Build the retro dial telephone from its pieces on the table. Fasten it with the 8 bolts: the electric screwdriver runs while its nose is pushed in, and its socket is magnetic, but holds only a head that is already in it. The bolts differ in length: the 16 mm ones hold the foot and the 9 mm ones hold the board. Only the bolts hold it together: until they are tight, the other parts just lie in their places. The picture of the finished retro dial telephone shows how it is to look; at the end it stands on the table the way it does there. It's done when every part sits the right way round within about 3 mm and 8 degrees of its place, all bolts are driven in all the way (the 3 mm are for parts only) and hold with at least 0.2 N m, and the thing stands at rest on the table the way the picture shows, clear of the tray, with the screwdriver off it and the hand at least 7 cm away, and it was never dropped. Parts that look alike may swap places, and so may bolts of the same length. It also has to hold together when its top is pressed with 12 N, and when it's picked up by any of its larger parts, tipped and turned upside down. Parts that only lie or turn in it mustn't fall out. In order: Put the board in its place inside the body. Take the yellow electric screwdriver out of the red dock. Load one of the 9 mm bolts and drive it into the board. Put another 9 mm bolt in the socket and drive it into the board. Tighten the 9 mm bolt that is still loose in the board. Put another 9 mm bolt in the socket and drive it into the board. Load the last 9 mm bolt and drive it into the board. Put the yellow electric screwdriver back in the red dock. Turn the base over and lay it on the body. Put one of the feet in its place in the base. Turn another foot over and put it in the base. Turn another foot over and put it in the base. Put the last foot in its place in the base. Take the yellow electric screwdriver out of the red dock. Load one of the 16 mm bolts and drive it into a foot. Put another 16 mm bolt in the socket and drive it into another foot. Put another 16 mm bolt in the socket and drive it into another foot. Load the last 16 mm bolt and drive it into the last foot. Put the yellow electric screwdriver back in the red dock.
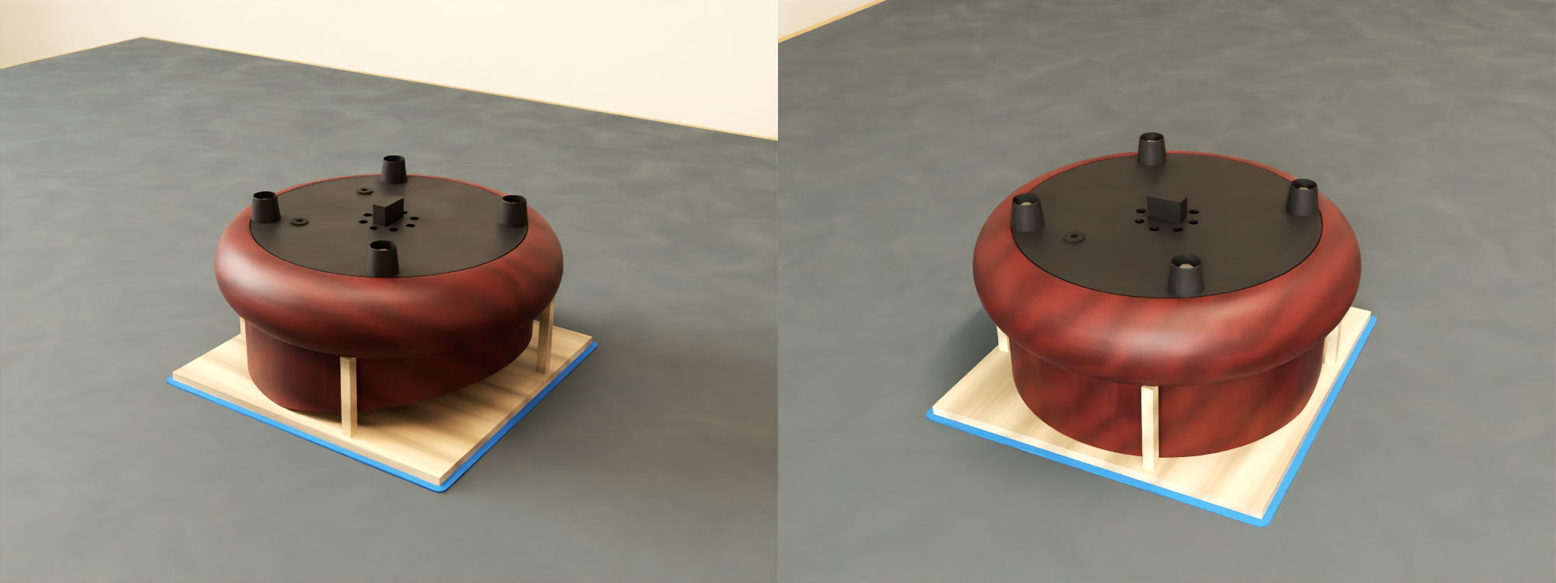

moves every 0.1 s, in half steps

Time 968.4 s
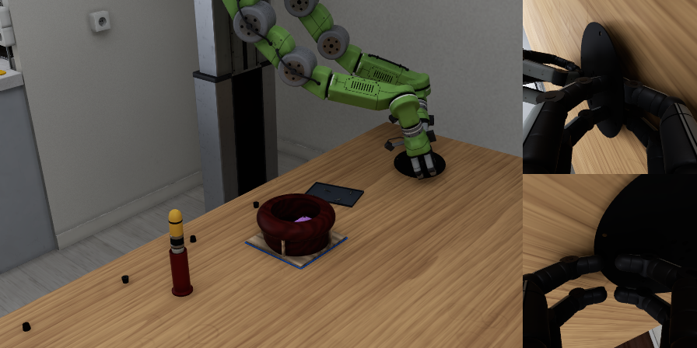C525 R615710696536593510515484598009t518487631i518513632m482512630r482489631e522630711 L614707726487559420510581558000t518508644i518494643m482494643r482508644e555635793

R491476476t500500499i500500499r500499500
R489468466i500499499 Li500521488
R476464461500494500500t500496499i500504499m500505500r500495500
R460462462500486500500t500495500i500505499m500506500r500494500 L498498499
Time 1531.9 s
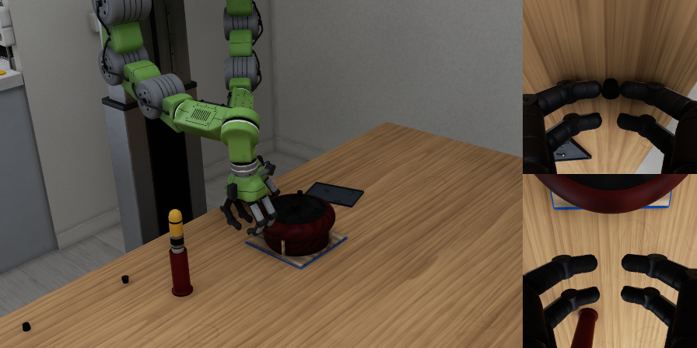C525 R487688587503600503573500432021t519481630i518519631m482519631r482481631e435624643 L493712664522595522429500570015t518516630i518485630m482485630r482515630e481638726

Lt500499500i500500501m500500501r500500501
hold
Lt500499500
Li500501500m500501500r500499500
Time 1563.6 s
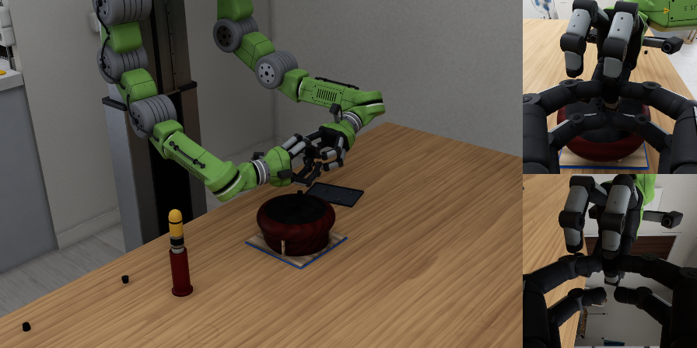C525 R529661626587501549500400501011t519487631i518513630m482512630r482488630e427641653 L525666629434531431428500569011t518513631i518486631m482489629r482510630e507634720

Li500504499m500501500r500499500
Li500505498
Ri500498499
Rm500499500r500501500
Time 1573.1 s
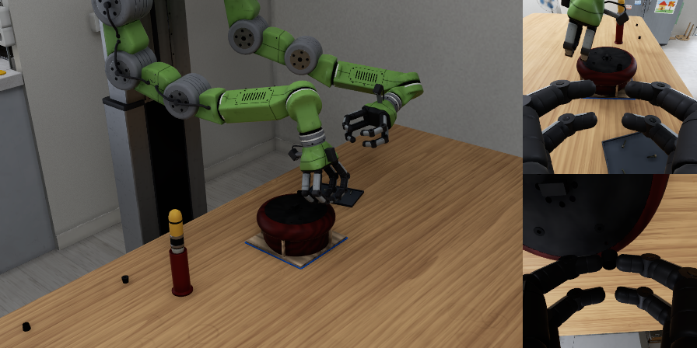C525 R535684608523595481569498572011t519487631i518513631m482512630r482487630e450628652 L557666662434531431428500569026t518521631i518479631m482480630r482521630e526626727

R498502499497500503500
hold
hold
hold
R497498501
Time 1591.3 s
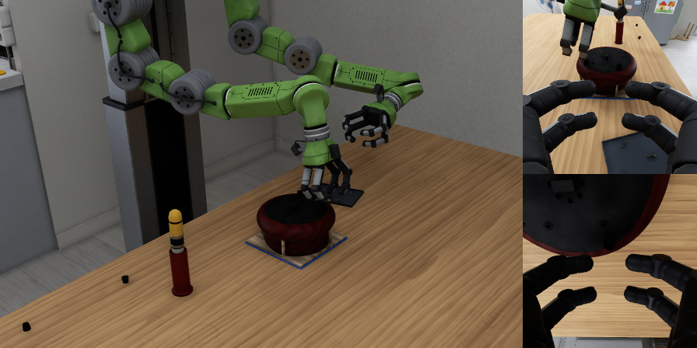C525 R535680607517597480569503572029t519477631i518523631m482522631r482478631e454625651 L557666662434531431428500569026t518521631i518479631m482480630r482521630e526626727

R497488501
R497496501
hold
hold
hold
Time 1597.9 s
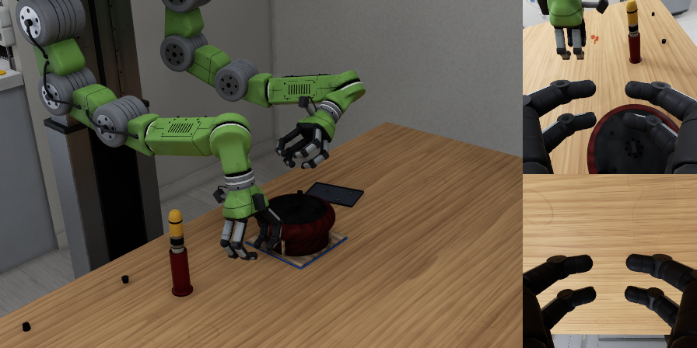C525 R490679544515597481570503571030t519477631i518523631m482523631r482477631e418624601 L511656605443548433436526572026t518521631i518479631m482479631r482521630e478630684

R443498422 L423494437497510463500
R439498425 L419496440497510463500t500501500i500499500
R434498427 L418498444496512465500
R431498428 L416498447498512464500
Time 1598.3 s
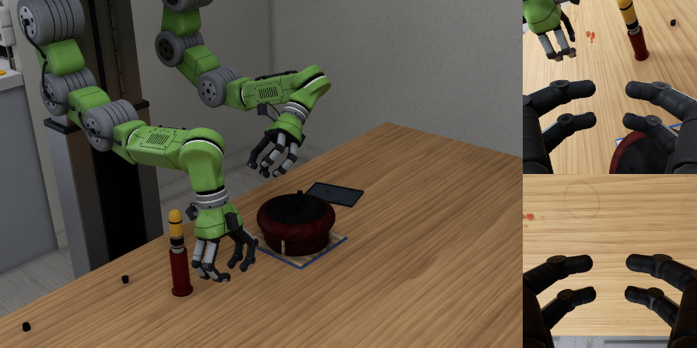C525 R477679527515597482570502572030t519477631i518523631m482523631r482477631e414623594 L494656592453561436453544576027t518522631i518479631m482479631r482522630e467633683

R431498430 L416496454500512465500
R429496429 L412496456500514465500
R425496432 L411498460500516465500
R421498436498500499500 L409500464501516468500m500499500r500501500
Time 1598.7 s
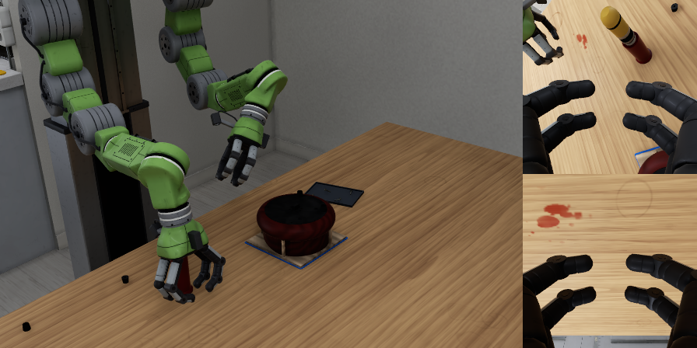C525 R461679511515597482570502572030t519477631i518523631m482523631r482477631e409622586 L475656582465573441475554581028t518522631i518478631m482479631r482522630e460635682

R419498442 L406500469503516469500e478508481
R417496445 L402498474504518467500
R414494448498500499500 L404498479506518468500
R411492454 L406498484506518468500
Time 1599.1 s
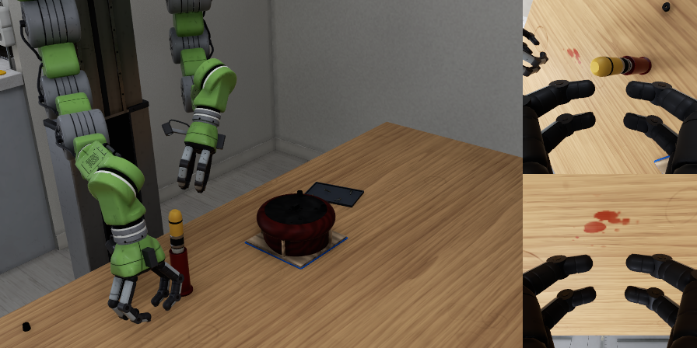C525 R442679498516597482569502572030t519477631i518523631m482523631r482477631e402622580 L454656575478582447500554584028t518522631i518478631m482478631r482522631e454635678

R419496461498502499500 L405500488508520468500
R432496465 L405500488509520471500i500499500
R453498477497500501500 L415510490509522471500
R471498487 L429528497510522472500
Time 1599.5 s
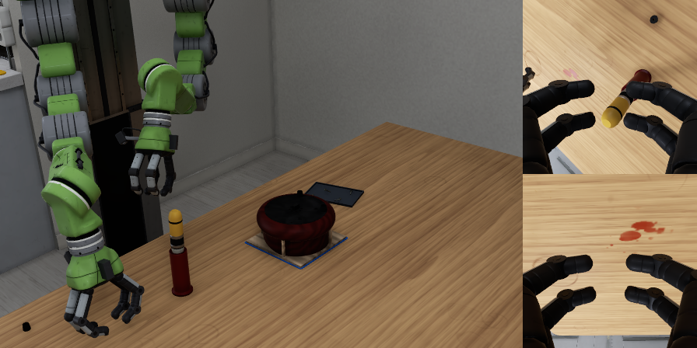C525 R427678490517597481570502572030t519477631i518523631m482523631r482477631e396621576 L434657572491589455525546585029t518522631i518478631m482478631r482522631e447633671

R485498495 L445550502512522473500
L457568503512522473500
L467582501512522473500
L473588501514522473500t500501500m500499500
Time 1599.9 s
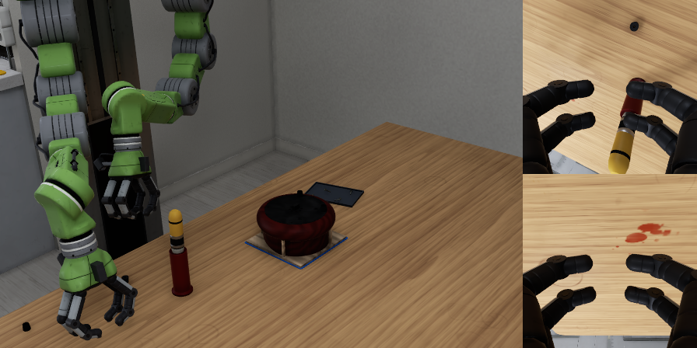C525 R425678489516597481570502572030t519477631i518523631m482523631r482477631e395621575 L424672572504594465548529583029t518522631i518477631m482478631r482522631e441633666

L479570502511518481500
L489534504504508491500
hold
hold
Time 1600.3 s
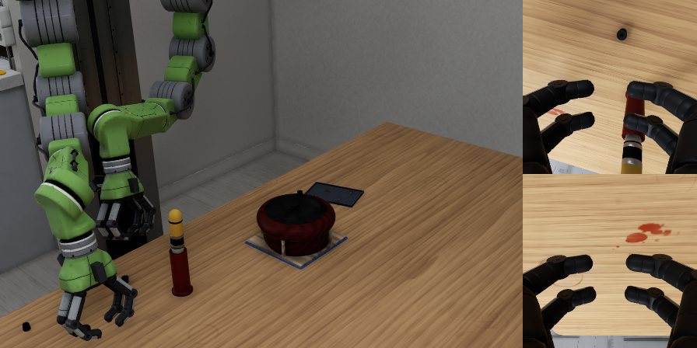C525 R425679489516597481570502572030t519477631i518523631m482523631r482477631e395621576 L421682572511595469556520580030t518523631i518477631m482477631r482522631e439634664

hold
hold
hold
hold
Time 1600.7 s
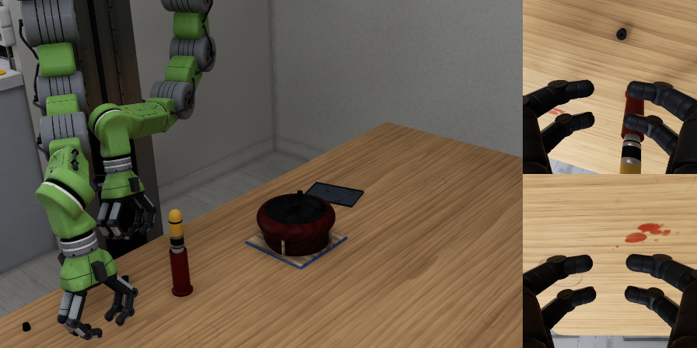C525 R425678489516597481570502572030t519477631i518523631m482523631r482477631e395621575 L422682572510595469556520580030t518523631i518477631m482477631r482522631e439635664

hold
hold
hold
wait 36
R498496504 L499500502500504500500
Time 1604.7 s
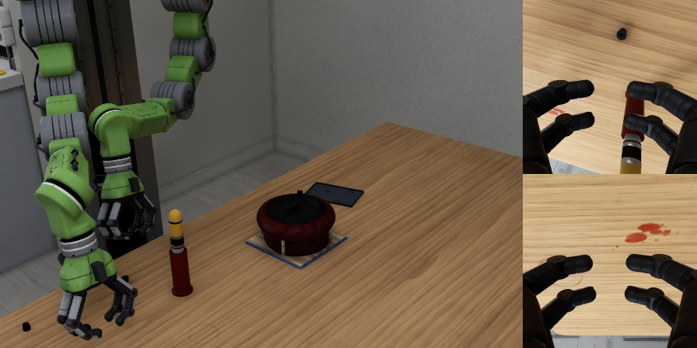C525 R425678489516597481570502572030t519477631i518523631m482523631r482477631e395621575 L422682572510595469557520580030t518523631i518477631m482477631r482522631e439635664

R493486501 L497506501501512498500
R485470500 L496514500502522495500
R468448499 L491528500504540491500
R454432499 L485538500503556488500
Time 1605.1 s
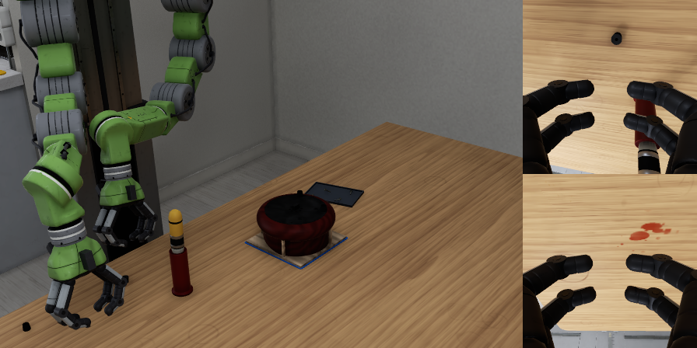C525 R420670488516597481570503572030t519477631i518523631m482523631r482477631e394619575 L420687572508595470575515565030t518523631i518477631m482477631r482522631e439636664

R453424497 L480544500504568486500
R460426497500500500500 L479546504504572486500
R470444498 L481546503502568486500
R480464500 L484542502501560487500
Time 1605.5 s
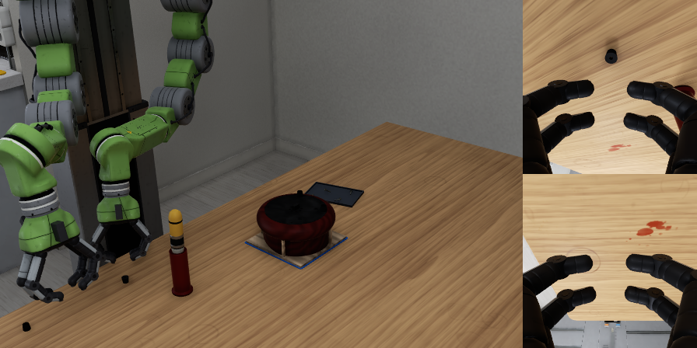C525 R412657487516597480570503571030t519477631i518523631m482523631r482477631e390614574 L415697571502595470598504519030t518523631i518477631m482477631r482522631e439638664

R491482500 L488530501500544491500
L493516501500528496500
L497506503499512497500
hold
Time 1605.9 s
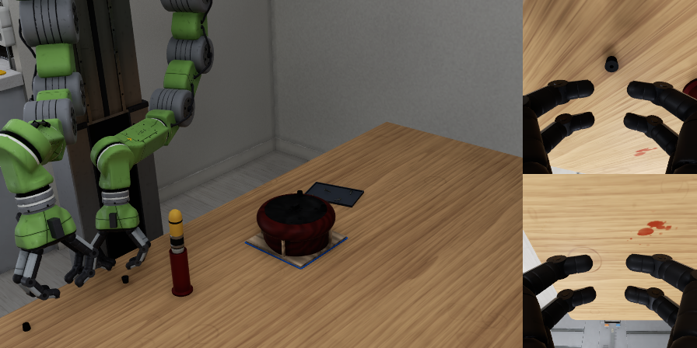C525 R412656487516597481570503572030t519477631i518523631m482523631r482477631e390613574 L414701571501595469600500501030t518523631i518477631m482477631r482522631e438639664

L500498504500500500500
hold
hold
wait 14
L499502502
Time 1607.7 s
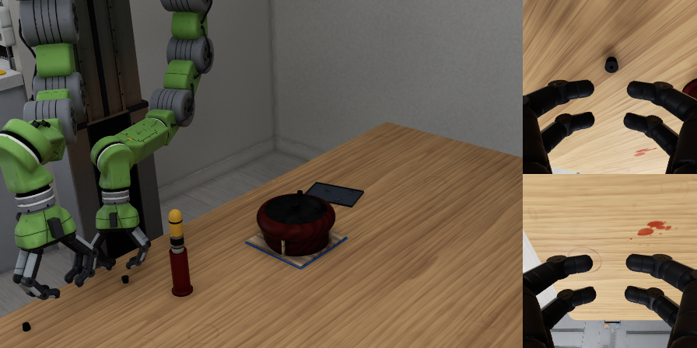C525 R412656487516597481570503572030t519477631i518523631m482523631r482477631e390613574 L414701571500595470600500501030t518523631i518477631m482477631r482522631e438640664

L500508500
L500518500t500499500i500501500m500501500r500499500
L502530501t500497499i500505498m500504498r500496498
L504536502t500496499i500506498m500506498r500495498
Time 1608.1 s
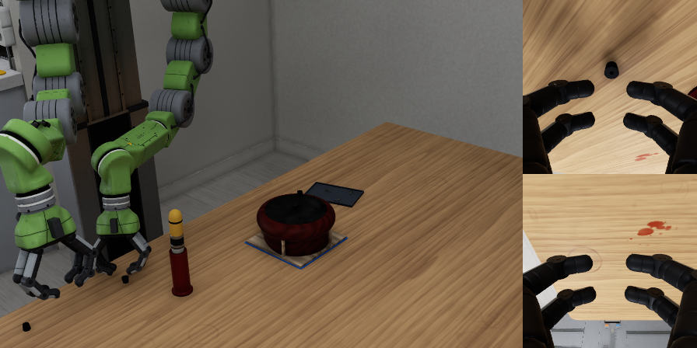C525 R412656487516597481570503572030t519477631i518523631m482523631r482477631e390613574 L414705571501595470600500501028t518522630i518478631m482478630r482522630e438640663

L502534501t500496498i500506497m500506497r500494497
L499528502t500497499i500504499m500505499r500495499
L498516504t500501501i500497502m500498502r500502502
L500508504
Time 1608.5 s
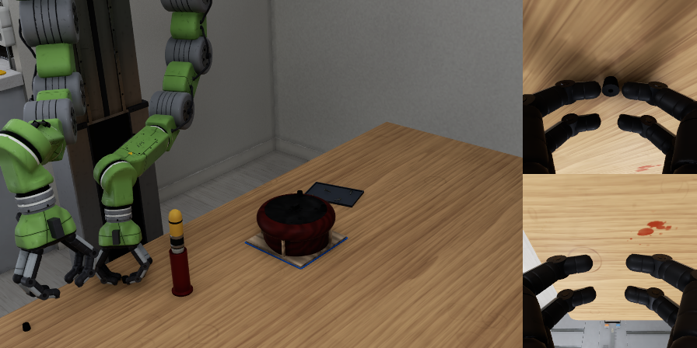C525 R412656487516597481570503572030t519477631i518523631m482523631r482477631e390613574 L414711571500595470600500501019t518518629i518484629m482483629r482516629e438641663

hold
L501500503
Lt500498500i500501500m500501500r500499500
Li500503499m500503499r500497499
Lt500496499i500505498m500505498r500495498
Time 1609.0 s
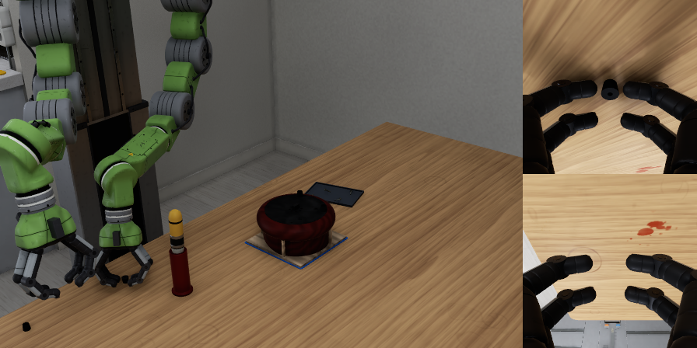C525 R412656487516597481570503572030t519477631i518523631m482523631r482477631e390613574 L414712571500595470600500501022t518519630i518481631m482481630r482519630e438641663

Lt500496498i500506497m500506497r500494497
Lt500496498i500505498m500505498r500495498
Li500504499m500504499
Lt500498500r500498500
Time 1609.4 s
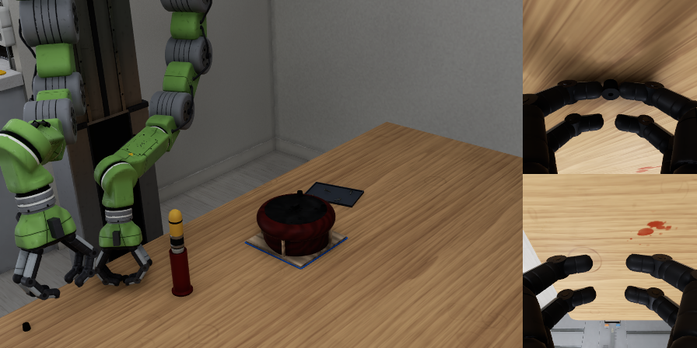C525 R412656487516597481570503572030t519477631i518523631m482523631r482477631e390612574 L414712571500595470600500501013t518515629i518486628m482487628r482513628e438641663

Lt500497500i500503499m500502500r500498500
Li500504499m500502500r500497500
Lt500496499i500505499m500502500
Lm500503500r500497500
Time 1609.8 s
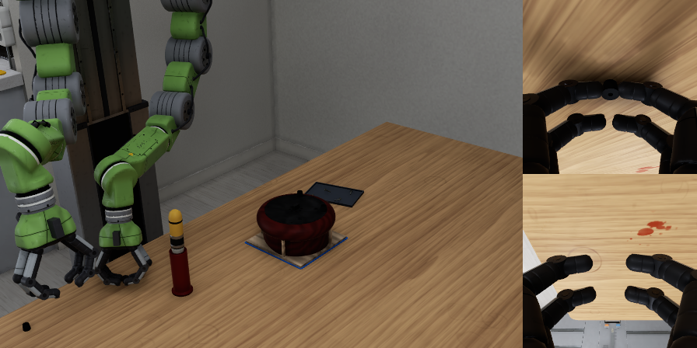C525 R412656487516597481570503572030t519477631i518523631m482523631r482477631e390612574 L414712571500595470600500501011t518514630i518487629m482489628r482510628e438641663

Lt500496499i500505499
Li500506498m500502500r500498500
Lt500495499m500502500
Lt500495498i500507497
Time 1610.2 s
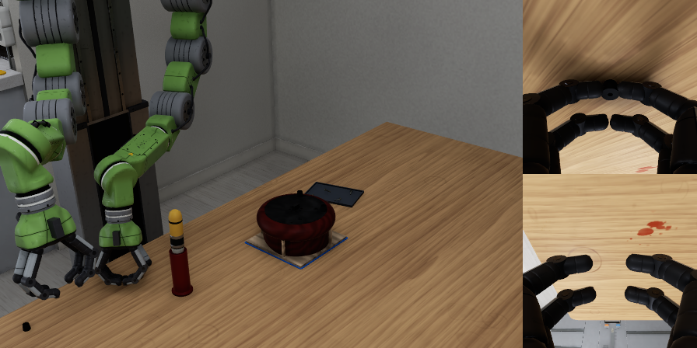C525 R412656487516597481570503572030t519477631i518523631m482523631r482477631e390612574 L414712571500595470600500501010t518513630i518487630m482492628r482508628e438641663

Lt500496498i500506498
Li500505498m500499500
Lt500497499m500498501r500501501
Lt500498499i500504498r500502501
Lm500498501
Lt500498499i500503499m500498501r500502501
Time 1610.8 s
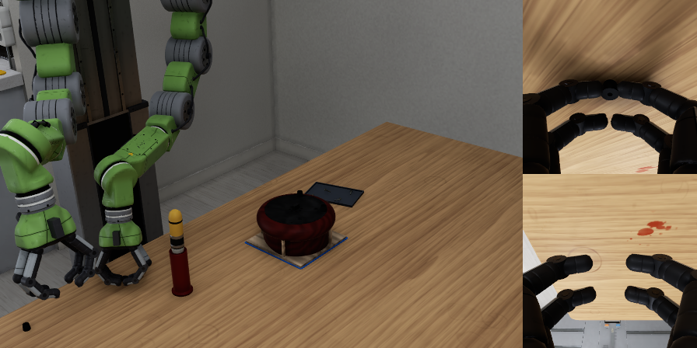C525 R412656487516597481570503572030t519477631i518523631m482523631r482477631e390612574 L414712571500595470600500501011t518513630i518486630m482490629r482510629e438641663

hold
Li500504498
Li500505498m500501500r500499500
Lt500497499
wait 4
Li500504498r500501500
Lt500498499m500499500
hold
L499498502i500504499
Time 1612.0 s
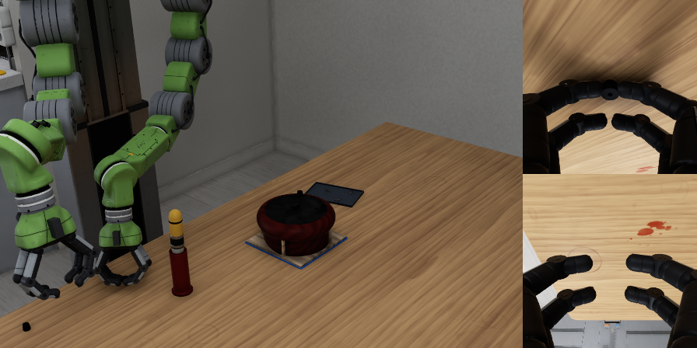C525 R412656487516597481570503572030t519477631i518523631m482523631r482477631e390612574 L414712571500595470600500501011t518513631i518486630m482490629r482510629e438641663

L499494502t500497499i500504498
L499486502i500505498m500501500r500499500
L502470501497498503500t500497498
L504454500493496506500
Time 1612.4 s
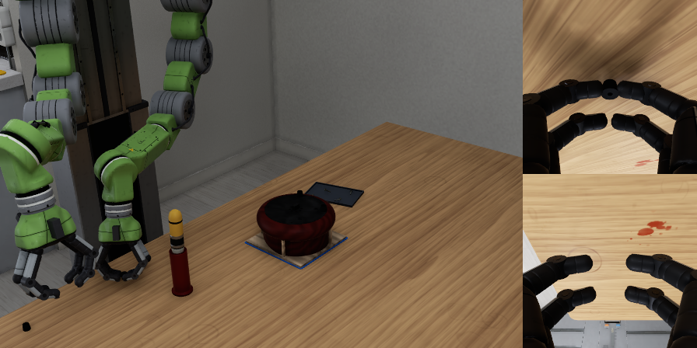C525 R412656487516597481570503572030t519477631i518523631m482523631r482477631e390612574 L414707571499595468600501502011t518513631i518486630m482490629r482509629e439641664

L508436501489492510500
R502496505 L512422503485486515500i500504498r500501500
R508498512503504497500 L513414506481482518500t500498499m500499500
R517498521508508492500 L513410506479482521500
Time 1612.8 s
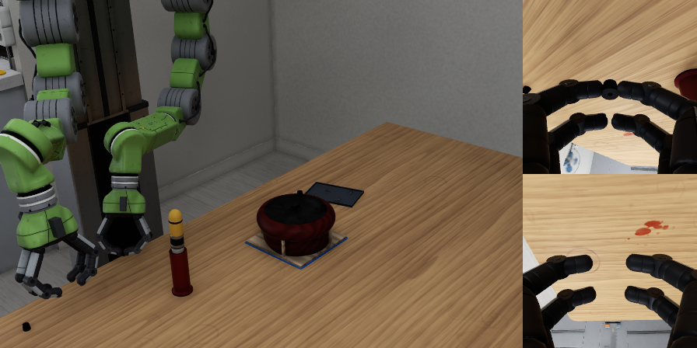C525 R413656489518597482571500570030t519477631i518523631m482523631r482477631e390612574 L417690571492589456598514512011t518513630i518486630m482490629r482510629e442642671

R529500533514516489500 L515408505478482525500
R541502547522522486500 L517408501477482527500t500497499i500505498
R553504559528526482500 L519408502479482528500m500501500r500499500
R558508565533530480500 L524412504479482528500
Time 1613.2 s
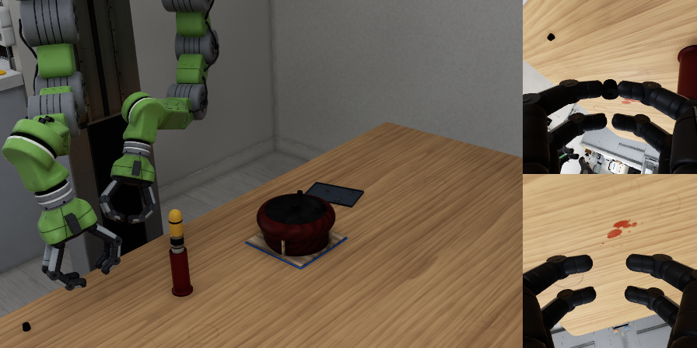C525 R423657499527596495581480555030t519477631i518523631m482523631r482477631e391610576 L421669570482578440591537521011t518513631i518487630m482490629r482510629e446642680

R562510572538532480500 L538426508479484528500
R566508573539532482500 L552446510481486529500
R568508574538530484500 L569468511482486531500i500504498m500499500r500501500
R568510574540530485500e511502516 L585488512481486533500
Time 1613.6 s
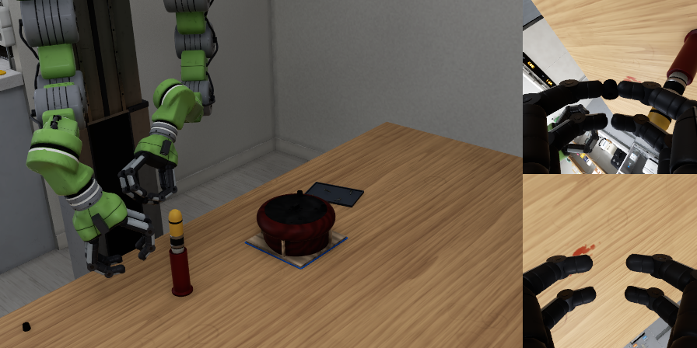C525 R438659515540591512587458525030t519477631i518523631m482523631r482477631e393608581 L433659572473564428577559524011t518513631i518487630m482490629r482510629e450643689

R565510575543530486500 L594498511481488533500t500498499i500503499
R565508575544528489500e510512511 L599502509482488531500
R564508572543526491500e513518510 L599502509482490531500e503512519
R565508571545524492500e513522510 L595504512483492534500i500504498
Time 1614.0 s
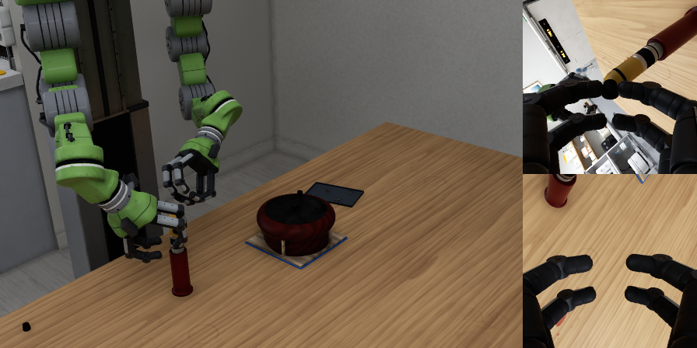C525 R453661531551581530586449491030t519477631i518523631m482523631r482477631e396611585 L455658573465545418557579520011t518513631i518487630m482490629r482510629e451647696

R563508570546524494500 L597502513485492535500e508504497
R564510572548522495500e513522510 L599504514486492536500t500497498
R566508573547522497500 L598498511485494535500e523500477
R563512574548520500500e517528512 L595502512485496535500
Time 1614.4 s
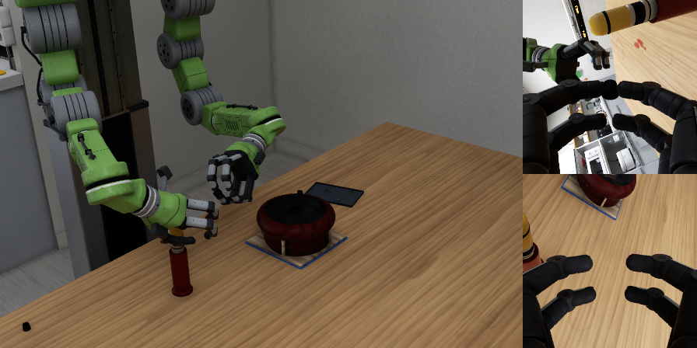C525 R467663547559566547580457459030t519477631i518523631m482523631r482477631e399615588 L477658575460525412533594512011t518513631i518487630m482490629r482510629e455649693

R564506572548518500500 L596500510485498535500i500505498m500501500r500499500e543494467
R563514574551516503500e520530509 L593508508486500536500
R565506571551514503500 L584504507488500532500e555488465
R562512572550512505500e523532508 L570514509492500527500
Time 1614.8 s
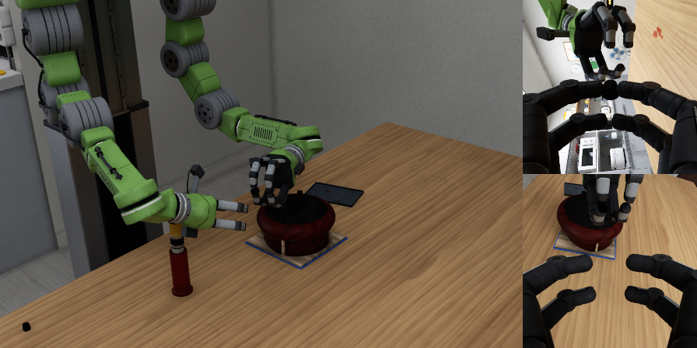C525 R482665563564547561575479438030t519477631i518523631m482523631r482477631e403619590 L496659577456506411508600503010t518513631i518487630m482490629r482510629e465649685

R557506565544510504500 L550506507492500518500i500504498e538484478
R546510560540508505500e518526508 L528510506495500511500
R532500541527506503500 L513498501498500505500m500499500r500501500e515488491
R519504526517504501500e510514502 L499504502t500498499i500503498
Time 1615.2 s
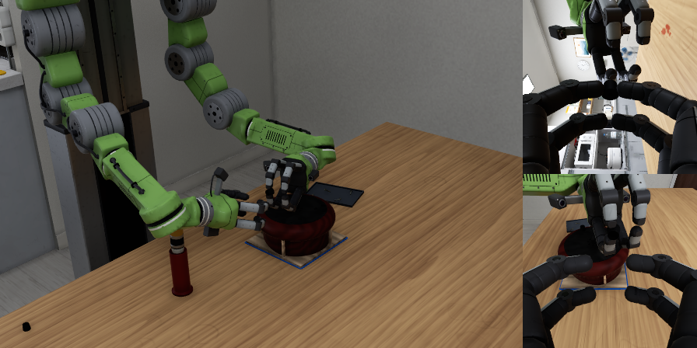C525 R491666574565533568572498431030t519477631i518523631m482523631r482477631e407623592 L502660578455499411500600499010t518513630i518487630m482490629r482510629e471648682

R510496511507502499500 Le501492498
R500502504
Lt500497499i500504498
L499500502i500505498m500501500r500499500
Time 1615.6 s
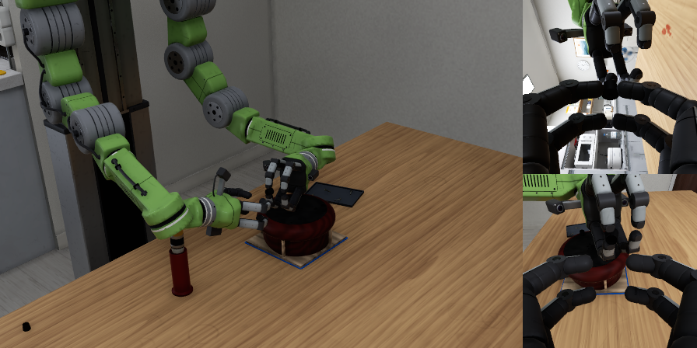C525 R492667575566532568572500431030t519477631i518523631m482523631r482477631e408623592 L502661578455500411500600500011t518513631i518487630m482490629r482510629e471647682

hold
hold
hold
Li500504499
Li500503499m500499500r500501500
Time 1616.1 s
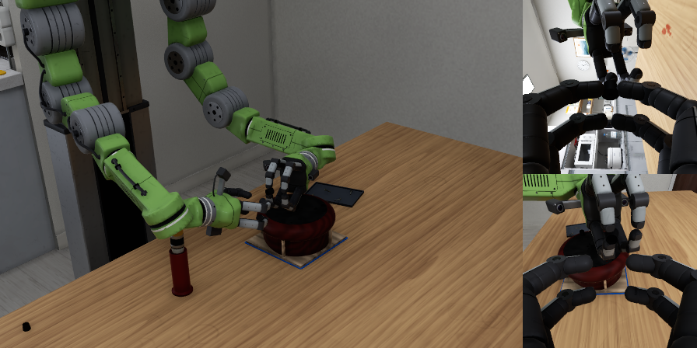C525 R492667575566532568572500431030t519477631i518523631m482523631r482477631e408623592 L502661578455500411500600500010t518513631i518487630m482491629r482509629e471647682

hold
Lt500498499i500503499
Li500502499m500499501r500501501
hold
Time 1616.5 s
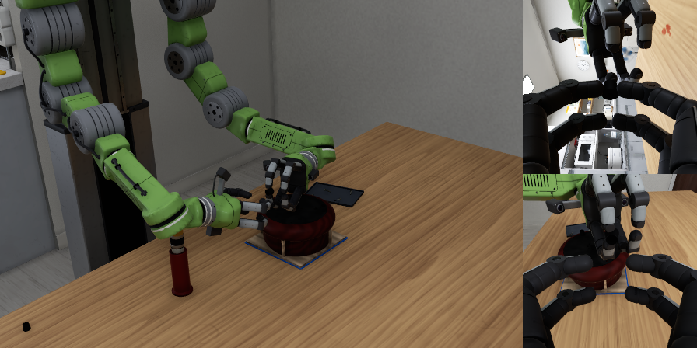C525 R492667575566532568572500431030t519477631i518523631m482523631r482477631e408623592 L502661578455500411500600500011t518513631i518486630m482490630r482510629e471647682

Li500503499
hold
hold
hold
Li500503499
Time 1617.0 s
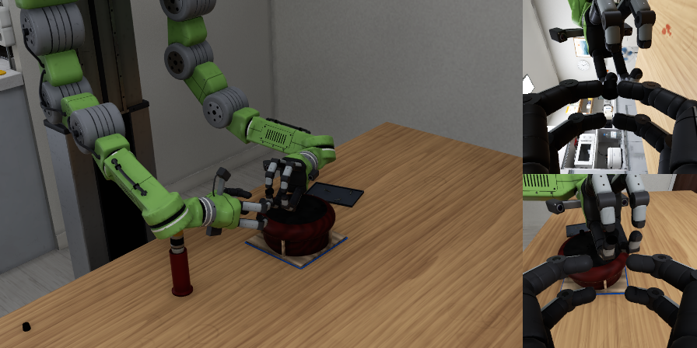C525 R492667575566532568572500431030t519477631i518523631m482523631r482477631e408623592 L502661578455500411500600500011t518513631i518486631m482489630r482511630e471647682

hold
Lm500499500
Lr500501500
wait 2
Li500504498m500501499r500499499
hold
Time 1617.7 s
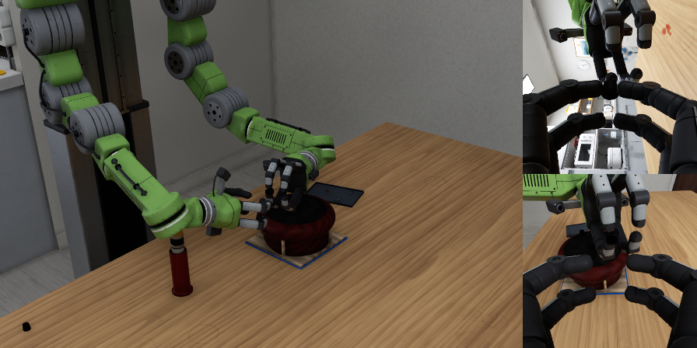C525 R492667575566532568572500431030t519477631i518523631m482523631r482477631e408623592 L502661578455500411500600500011t518513631i518486631m482488630r482511630e471647682

Li500505497m500502499
Lt500497498r500499499
hold
Lr500499500
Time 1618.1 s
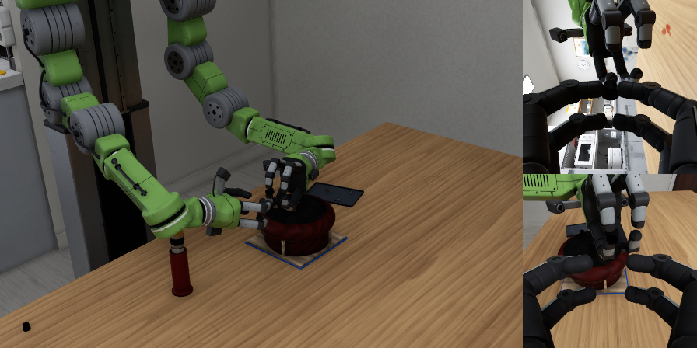C525 R492667575566532568572500431030t519477631i518523631m482523631r482477631e408623592 L502661578455500411500600500010t518513631i518487630m482490629r482510629e471647682

Lr500499500
Li500505498
hold
Li500504498
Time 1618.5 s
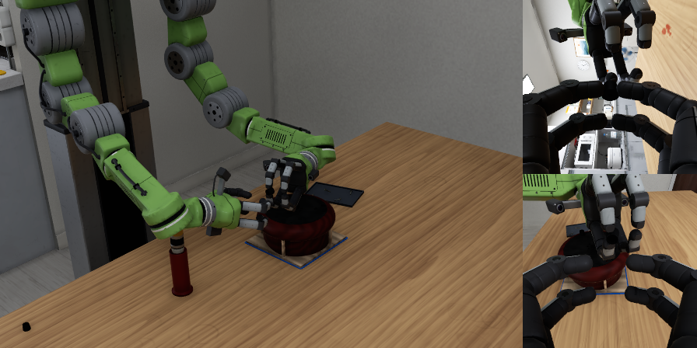C525 R492667575566532568572500431030t519477631i518523631m482523631r482477631e408623592 L502661578455500411500600500010t518513630i518487630m482490629r482510629e471647682

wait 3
Li500503499
Lt500498499r500501501
hold
Lm500499500
